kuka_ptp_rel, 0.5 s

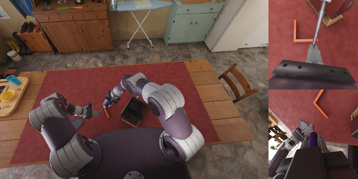R joints -29 51 54 44 66 38 -12, 421 149 995, -10 58 -81, -31 -79 -53, 31. L joints 32 76 41 49 55 45 17, 403 252 871, 11 -62 -78, -98 -17 0, 2. Torso joints 943. Base. Camera 13 -6 1806, 53 -7 -84, -13 -99 0

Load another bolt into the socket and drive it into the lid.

R: PTP_REL {A1 -0.45, A2 0.50, A3 -0.04, A4 -0.36, A5 0.37, A6 -0.25, A7 0.01}
R: GRIP(20.7)
L: GRIP(0.0)
